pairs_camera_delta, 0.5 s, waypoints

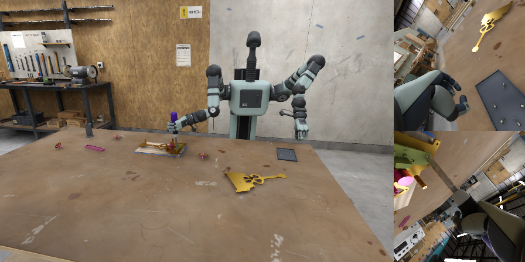R -165 -22 1139, -96 2 26, -22 46 -86, 0, tips 29 54 86, 17 31 57, 5 30 57, -7 27 53. L 528 51 1114, 0 94 34, 5 -34 94, 5, tips 14 -26 90, 15 -52 91, 6 -36 62, -9 -34 55. Base. Camera 526, 0 -94 -34

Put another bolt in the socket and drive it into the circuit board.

R: position x=+0 y=+5 z=+2 rotation rx=+0.7 ry=-0.2 rz=-0.1 thumb thumb_x=+0 thumb_y=+2 thumb_z=-1 index index_x=+1 index_y=+7 index_z=-9 middle middle_x=-1 middle_y=+8 middle_z=-8 ring ring_x=-2 ring_y=+10 ring_z=-9 | L: position x=-1 y=+0 z=+0 rotation rx=-0.1 ry=-0.6 rz=+0.3 grip=-1 thumb thumb_x=+0 thumb_y=+0 thumb_z=+0 index index_x=+0 index_y=+0 index_z=+0 middle middle_x=+0 middle_y=+0 middle_z=+0 ring ring_x=+0 ring_y=+0 ring_z=+0 | base forward=+0 left=+0 turn_left=+0.0
